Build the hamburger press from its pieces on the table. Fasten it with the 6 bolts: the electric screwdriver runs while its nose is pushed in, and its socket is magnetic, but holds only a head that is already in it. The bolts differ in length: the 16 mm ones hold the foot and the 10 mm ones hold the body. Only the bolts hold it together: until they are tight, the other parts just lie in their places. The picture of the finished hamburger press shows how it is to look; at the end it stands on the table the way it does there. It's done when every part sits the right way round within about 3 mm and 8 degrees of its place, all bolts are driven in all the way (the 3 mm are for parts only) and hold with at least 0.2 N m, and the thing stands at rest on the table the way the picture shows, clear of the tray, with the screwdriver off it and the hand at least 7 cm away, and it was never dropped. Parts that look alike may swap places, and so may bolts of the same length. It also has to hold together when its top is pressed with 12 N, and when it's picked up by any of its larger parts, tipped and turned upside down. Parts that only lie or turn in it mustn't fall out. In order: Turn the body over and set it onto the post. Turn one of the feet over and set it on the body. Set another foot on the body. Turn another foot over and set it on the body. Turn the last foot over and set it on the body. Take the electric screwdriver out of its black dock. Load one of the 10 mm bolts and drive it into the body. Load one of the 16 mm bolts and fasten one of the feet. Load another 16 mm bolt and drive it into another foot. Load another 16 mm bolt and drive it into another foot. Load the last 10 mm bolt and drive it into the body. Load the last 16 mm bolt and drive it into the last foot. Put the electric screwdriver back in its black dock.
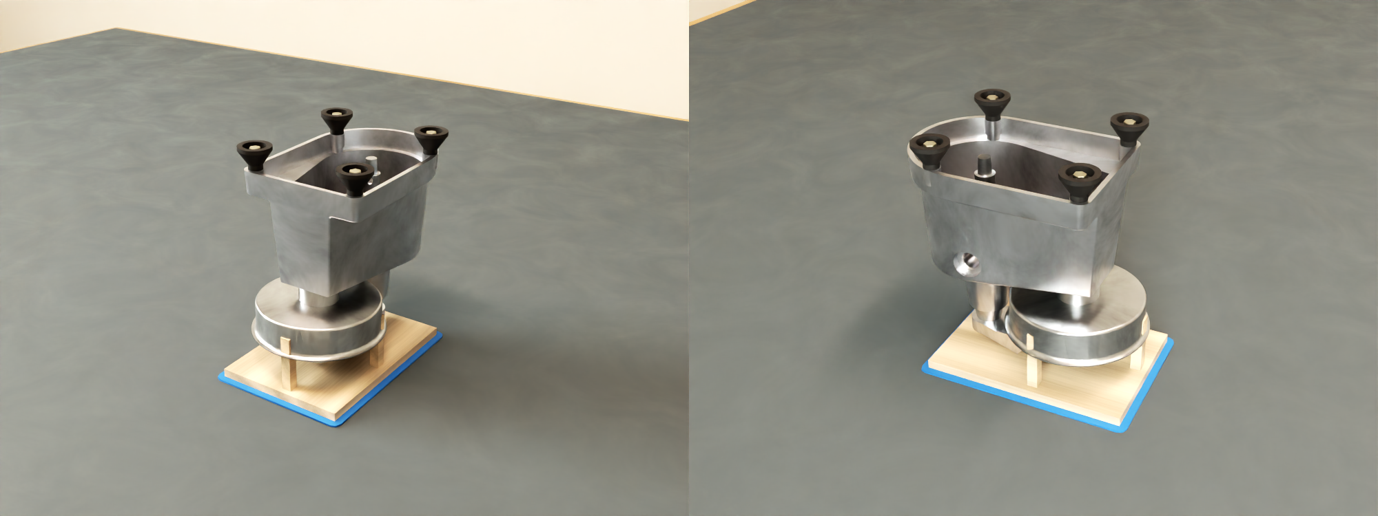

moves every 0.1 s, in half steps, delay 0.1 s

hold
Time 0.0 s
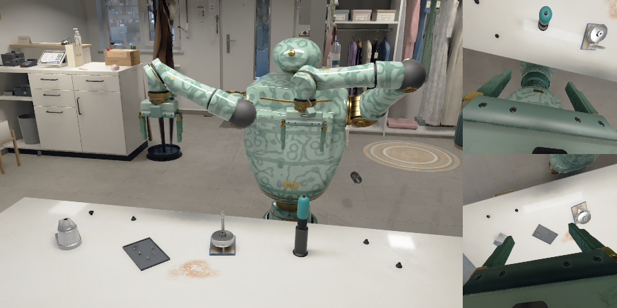C520 R443604567501600500598499482110e509578554 L557609554501600500402501518110e628547543

R500500502
hold
L500498502
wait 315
R502494502 L502496502e501488506
R502480502 L502482502e502466518
R502464504498500500500 L502464504498500500500e502444528
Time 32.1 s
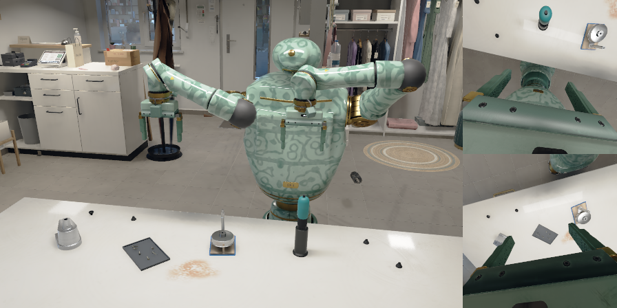C520 R443603567501600500598499482110e509577554 L557608554501600501402501518110e629546543

R500450504 L499450506e501432532
R500442504 L500442504e501424532
R500442502 L500442500e502426528
R500442500 L500440498e500428522
R500446498 L500446498e501436516
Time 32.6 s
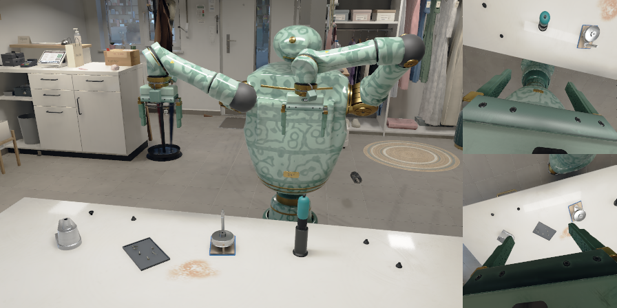C520 R443590567501600500598499482110e509565558 L558595555501600500402501518110e629529552

R500456498 L500458500e499444510
R500472500 L500472500e498458504
R500488498502500500500 L500488498
L500498498502500500500
hold
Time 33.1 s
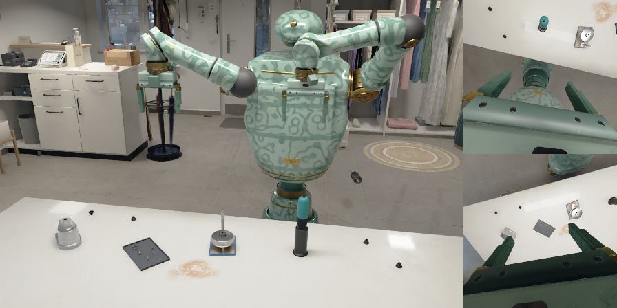C520 R443581567501600500598499482110e509556561 L557585555501600500402501518110e628517555

hold
hold
R500498504
hold
hold
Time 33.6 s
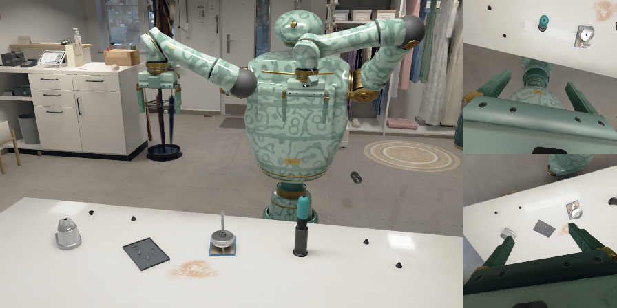C520 R443581567501600501598499482110e509556560 L558586554501600501402501518110e629518555

hold
hold
hold
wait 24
B501494500
B501483500
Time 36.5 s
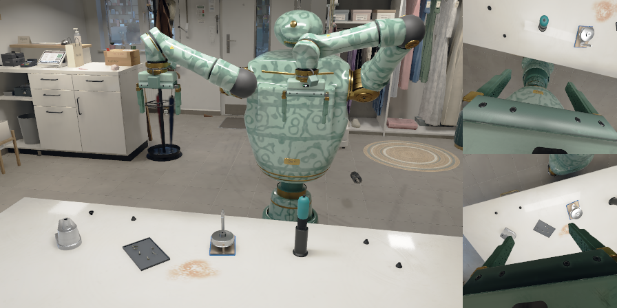C520 R443581567501600501598499482110e509556560 L557586554501600501402501518110e629518555

B502472500
B503462499
B504454499
B505449500
B505447500
